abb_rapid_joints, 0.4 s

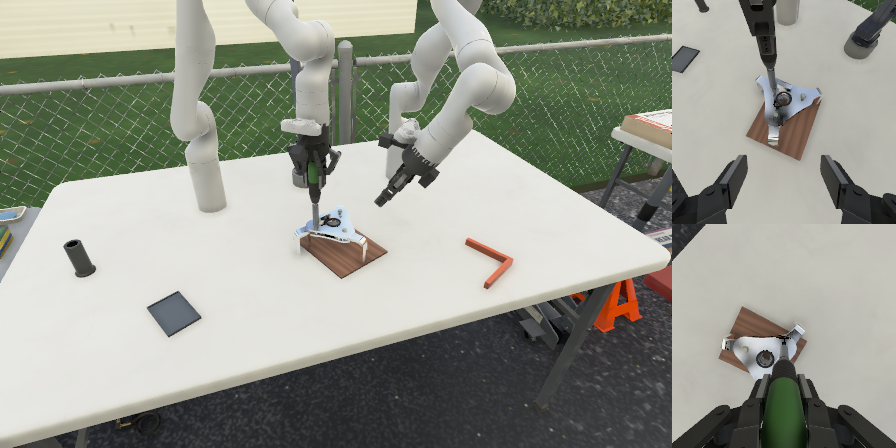R joints 47 20 9 100 -2 61 -77, 378 -64 221, 1 -1 -100, -64 -77 1, 30. L joints 9 41 -7 74 -24 84 -53, 488 85 214, -38 -39 -84, -71 70 0, 76. Camera 1204 -267 679, -78 24 -58, 30 95 0
T_ROB_R: MoveAbsJ [46.6,19.6,8.5,99.5,-2.4,61.3,-77.2], vmax, fine, tool0;
T_ROB_R: g_MoveTo 29.8;
T_ROB_L: MoveAbsJ [9.3,41.2,-6.6,73.6,-24.2,83.7,-53.4], vmax, fine, tool0;
T_ROB_L: g_MoveTo 75.5;

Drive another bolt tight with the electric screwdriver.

T_ROB_R: MoveAbsJ [43.2,20.0,3.9,100.2,-0.8,60.1,-79.0], vmax, fine, tool0;
T_ROB_R: g_MoveTo 13.1;
